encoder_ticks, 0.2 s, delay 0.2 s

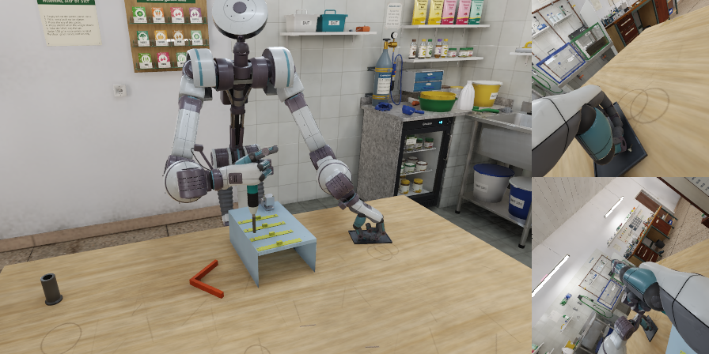R joints 52 18 -7 73 109 -84 19, 745 -109 381, -54 84 2, 84 54 2, 0, tips 84 118 98, 32 49 81, 7 49 83. L joints 39 19 -25 86 -13 -94 82, 738 308 1, 4 4 -100, -43 -90 -5, 0, tips 24 -50 132, 28 -66 135, 9 -54 87. Torso joints 530. Base. Camera 1755 -470 752, -88 30 -37, 33 94 -1
2645,2251,1970,2881,3286,1089,2262,0,84,118,98,32,49,81,7,49,83,2488,2268,1763,3021,1899,975,2984,0,24,-50,132,28,-66,135,9,-54,87,530,0,0,2048

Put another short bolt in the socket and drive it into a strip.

2646,2253,1969,2884,3285,1088,2262,0,83,118,98,32,51,75,7,52,75,2464,2209,1841,3022,1826,993,2919,0,24,-52,132,28,-64,134,9,-54,86,530,0,0,2048
